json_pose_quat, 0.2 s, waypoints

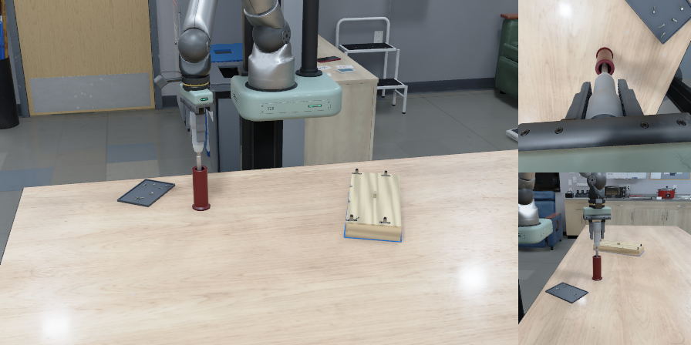R 466 -277 203, 0 0 -100, -97 -25 0, 35. Base. Camera 2040 -420 771, -90 17 -39, 19 98 0
{"arm": {"position": [0.466, -0.277, 0.203], "rotation": [0.002, 0.791, -0.612, 0.000], "gripper": 0.035}, "base": [0.000, 0.000, 0.000]}

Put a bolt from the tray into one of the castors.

{"arm": {"position": [0.465, -0.278, 0.180], "rotation": [0.002, 0.791, -0.612, 0.001], "gripper": 0.026}}
